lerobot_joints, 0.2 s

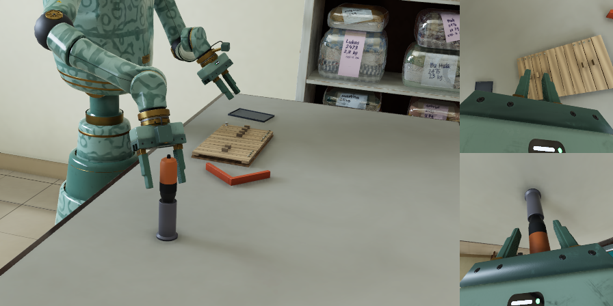R joints 30 66 -36 66 70 -62 62, 468 -658 129, 33 -33 -89, 71 71 0, 66. L joints 27 10 -60 110 27 -117 -113, 434 31 158, 64 5 -76, -37 -85 -37, 24. Torso joints 399. Base. Camera 891 -1795 643, -23 91 -34, 96 26 6
{"right_j1.pos": 30.2, "right_j2.pos": 65.5, "right_j3.pos": -35.6, "right_j4.pos": 65.8, "right_j5.pos": 69.8, "right_j6.pos": -62.4, "right_j7.pos": 61.5, "right_grip.pos": 60, "left_j1.pos": 27.0, "left_j2.pos": 10.3, "left_j3.pos": -60.0, "left_j4.pos": 110.4, "left_j5.pos": 27.5, "left_j6.pos": -117.0, "left_j7.pos": -112.7, "left_grip.pos": 22, "t1.pos": 398.8, "forward.pos": 0.0, "left.pos": 0.0, "turn_left.pos": 0.0}

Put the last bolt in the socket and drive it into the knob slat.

{"right_j1.pos": 23.8, "right_j2.pos": 70.4, "right_j3.pos": -35.8, "right_j4.pos": 76.0, "right_j5.pos": 68.7, "right_j6.pos": -61.8, "right_j7.pos": 70.2, "right_grip.pos": 60, "left_j1.pos": 27.0, "left_j2.pos": 10.3, "left_j3.pos": -60.0, "left_j4.pos": 110.4, "left_j5.pos": 27.5, "left_j6.pos": -117.1, "left_j7.pos": -112.7, "left_grip.pos": 22, "t1.pos": 398.8, "forward.pos": 0.0, "left.pos": -0.2, "turn_left.pos": 0.0}
